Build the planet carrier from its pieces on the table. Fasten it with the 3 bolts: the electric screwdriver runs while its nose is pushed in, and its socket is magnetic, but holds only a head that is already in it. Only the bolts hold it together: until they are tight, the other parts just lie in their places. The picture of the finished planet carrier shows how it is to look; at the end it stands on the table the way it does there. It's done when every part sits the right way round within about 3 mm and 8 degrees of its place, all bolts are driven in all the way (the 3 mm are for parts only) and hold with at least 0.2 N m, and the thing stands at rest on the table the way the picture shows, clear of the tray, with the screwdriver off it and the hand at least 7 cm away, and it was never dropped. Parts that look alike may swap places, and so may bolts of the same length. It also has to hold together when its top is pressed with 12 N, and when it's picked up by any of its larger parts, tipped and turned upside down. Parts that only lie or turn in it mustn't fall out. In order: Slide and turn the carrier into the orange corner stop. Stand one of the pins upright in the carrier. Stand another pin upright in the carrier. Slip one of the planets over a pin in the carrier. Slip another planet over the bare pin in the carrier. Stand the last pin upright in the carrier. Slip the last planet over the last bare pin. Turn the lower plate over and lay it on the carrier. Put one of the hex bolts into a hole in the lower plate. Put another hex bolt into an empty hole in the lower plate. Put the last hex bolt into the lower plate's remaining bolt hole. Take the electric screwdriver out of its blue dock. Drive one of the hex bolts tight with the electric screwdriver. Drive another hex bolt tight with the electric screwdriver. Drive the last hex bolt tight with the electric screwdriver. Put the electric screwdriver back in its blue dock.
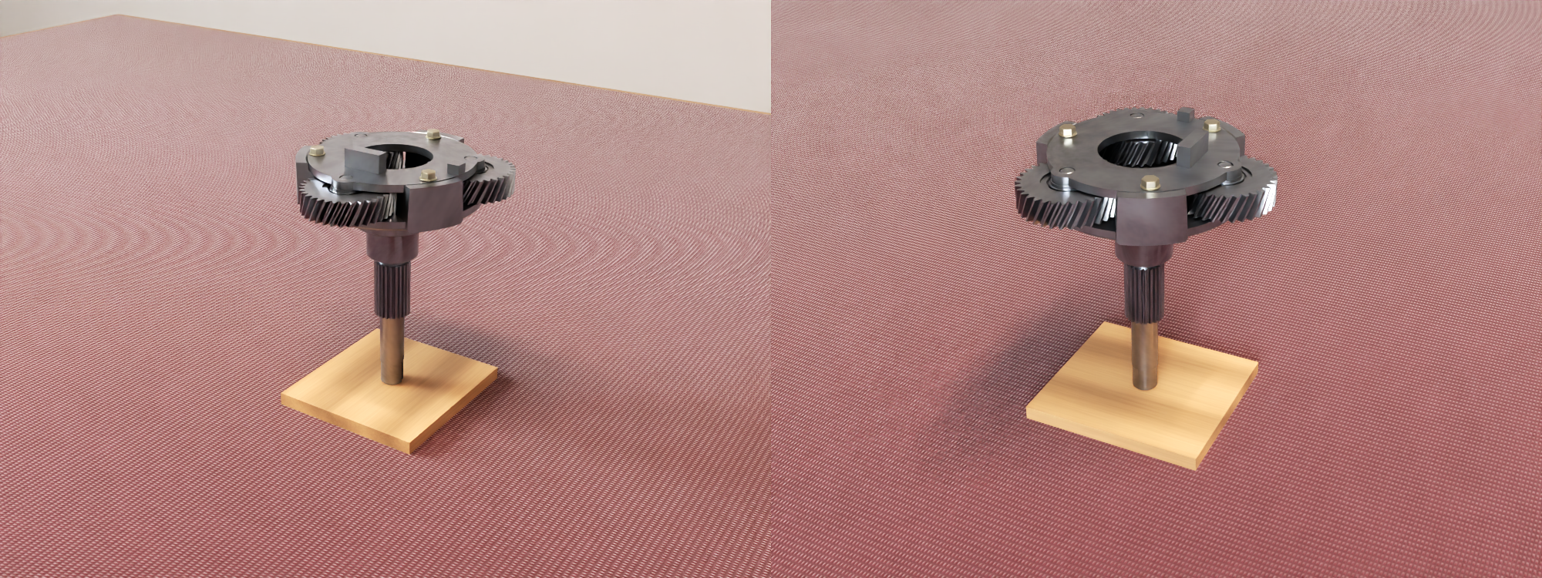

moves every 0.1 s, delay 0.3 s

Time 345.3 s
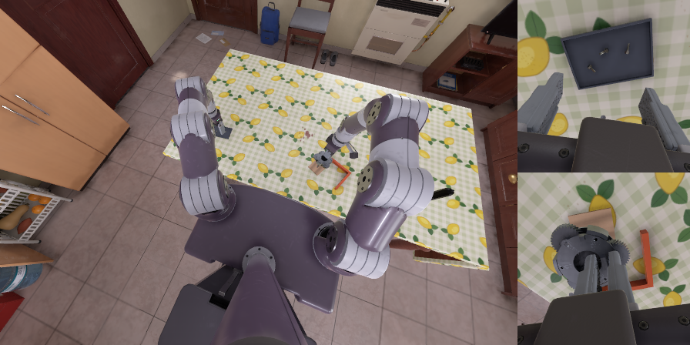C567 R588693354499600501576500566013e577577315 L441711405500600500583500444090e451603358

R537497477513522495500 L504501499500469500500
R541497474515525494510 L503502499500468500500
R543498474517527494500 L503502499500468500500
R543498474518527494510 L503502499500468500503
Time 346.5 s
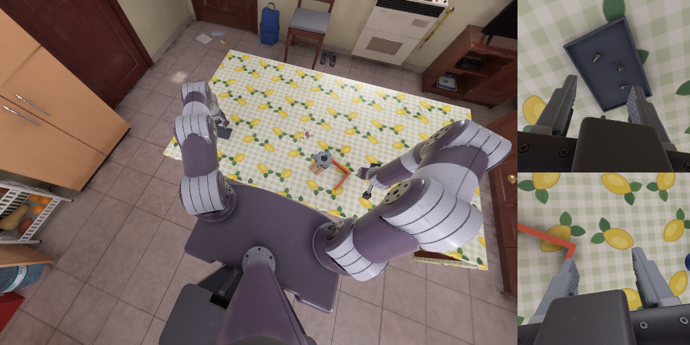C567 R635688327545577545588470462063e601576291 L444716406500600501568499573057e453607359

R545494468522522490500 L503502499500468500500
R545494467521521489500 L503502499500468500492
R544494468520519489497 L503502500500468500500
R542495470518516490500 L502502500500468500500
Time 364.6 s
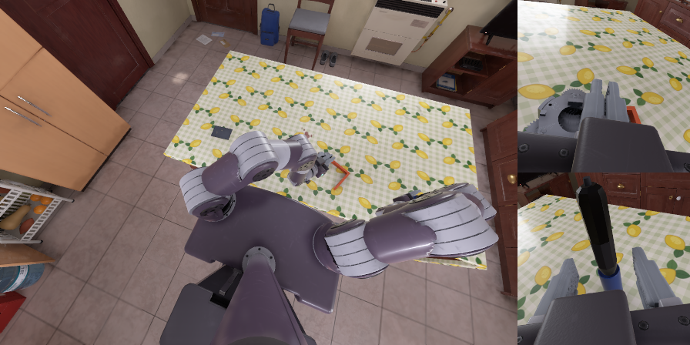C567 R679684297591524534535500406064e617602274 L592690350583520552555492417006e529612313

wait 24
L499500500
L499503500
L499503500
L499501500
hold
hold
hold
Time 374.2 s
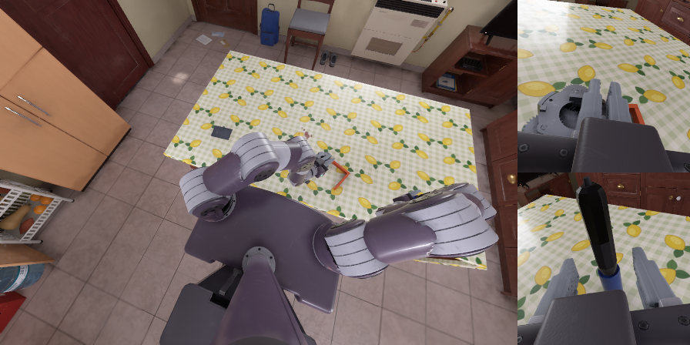C567 R679684297591524534535500406064e617602274 L592693350583520552555492417010e529614313

hold
hold
hold
hold
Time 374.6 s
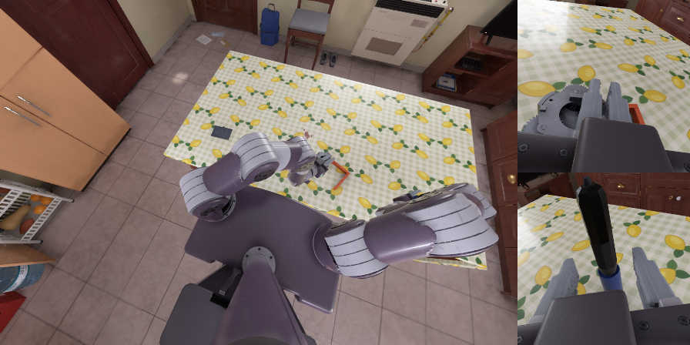C567 R679684297591524534535500406064e617602274 L592693350583520552555492417010e529614313

hold
hold
hold
hold
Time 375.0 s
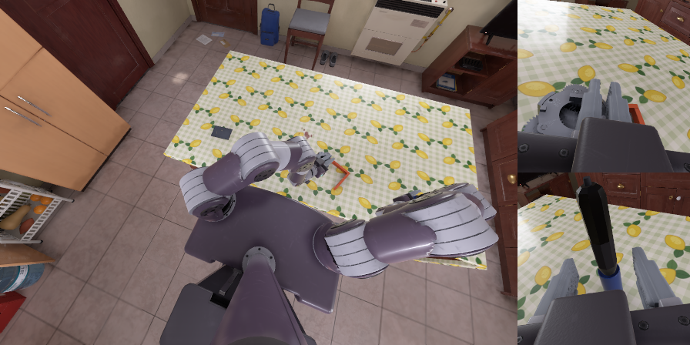C567 R679684297591524534535500406064e617602274 L592693350583520552555492417010e529614313

hold
hold
hold
hold
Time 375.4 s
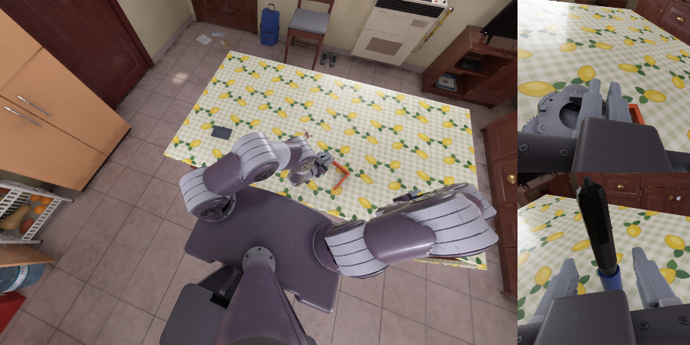C567 R679684297591524534535500406064e617602274 L592693350583520552555492417010e529614313

hold
hold
hold
hold
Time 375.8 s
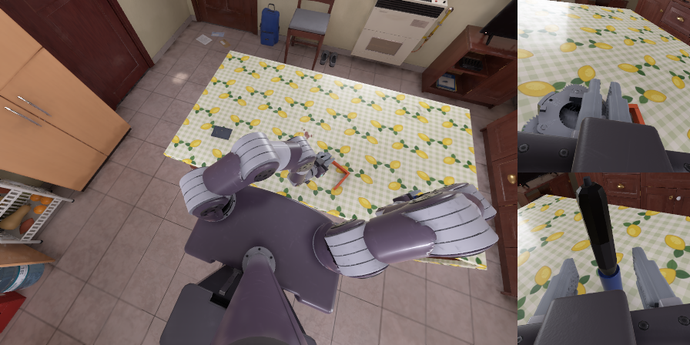C567 R679684297591524534535500406064e617602274 L592693350583520552555492417010e529614313

hold
hold
hold
hold
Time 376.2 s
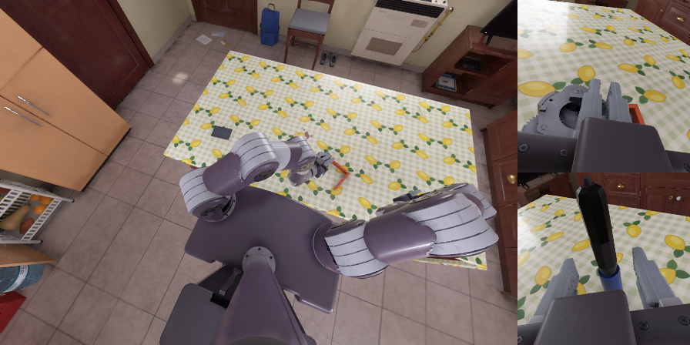C567 R679684297591524534535500406064e617602274 L592693350583520552555492417010e529614313

hold
hold
hold
hold
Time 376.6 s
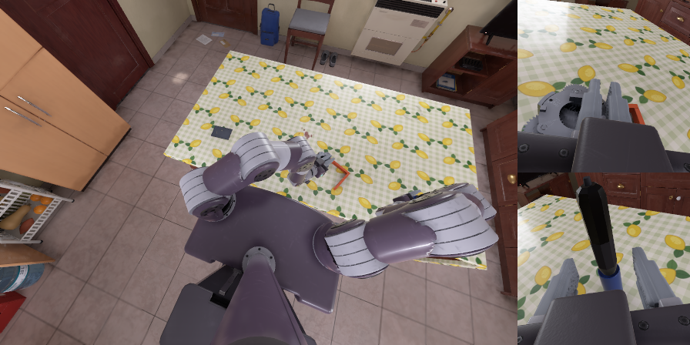C567 R679684297591524534535500406064e617602274 L592693350583520552555492417010e529614313

hold
hold
hold
hold
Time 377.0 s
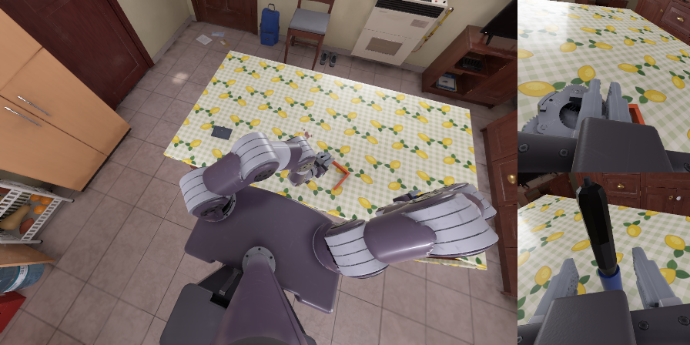C567 R679684297591524534535500406064e617602274 L592693350583520552555492417010e529614313

hold
hold
hold
hold
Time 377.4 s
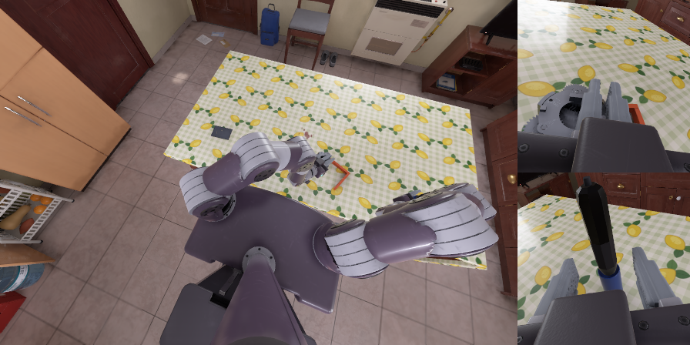C567 R679684297591524534535500406064e617602274 L592693350583520552555492417010e529614313

hold
hold
hold
hold
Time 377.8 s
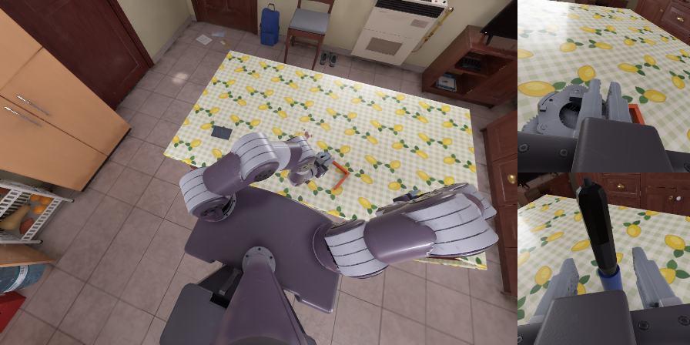C567 R679684297591524534535500406064e617602274 L592693350583520552555492417010e529614313

hold
hold
hold
hold
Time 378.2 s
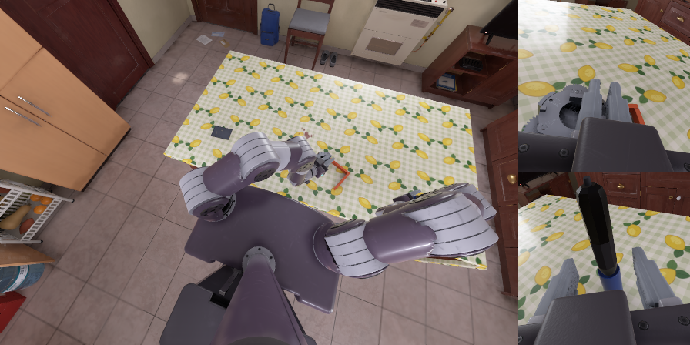C567 R679684297591524534535500406064e617602274 L592693350583520552555492417010e529614313

hold
hold
hold
hold
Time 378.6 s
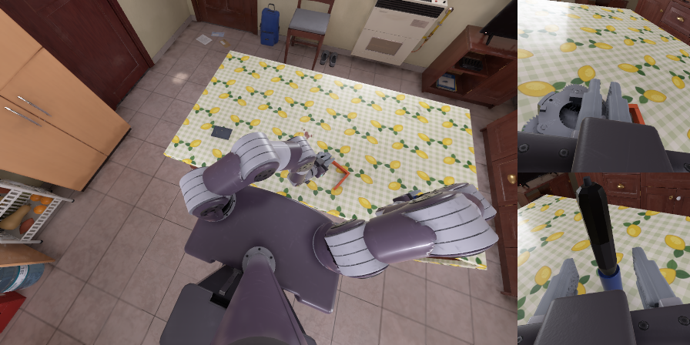C567 R679684297591524534535500406064e617602274 L592693350583520552555492417010e529614313

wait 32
L498498499
L495496497
L491493497501500500500
L485492499501499502500
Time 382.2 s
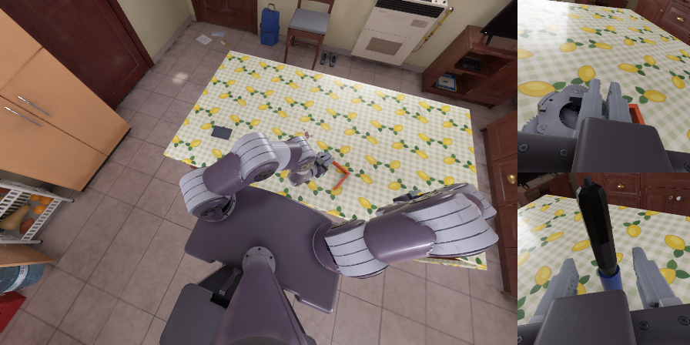C567 R679684297591524534535500406064e617602274 L592693350583520552555492417010e529614313

L477494503502498504500
L469497510503497508500
L462501517504496512504
L456503522505495515500
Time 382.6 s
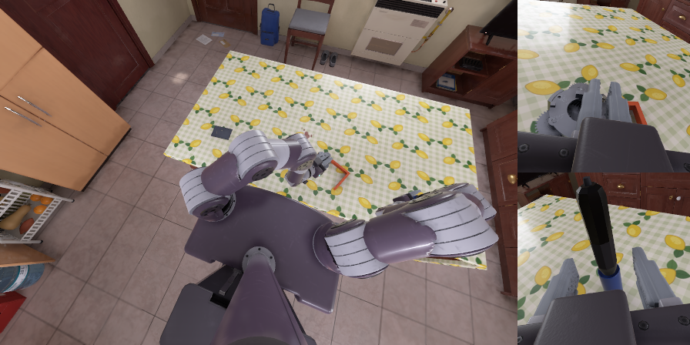C567 R679684297591524534535500406064e617602274 L586690350582522554556495417010e528610314

L452504524505495517500
L450505525504495519500
L450506525504496521500
L449508524503497522500
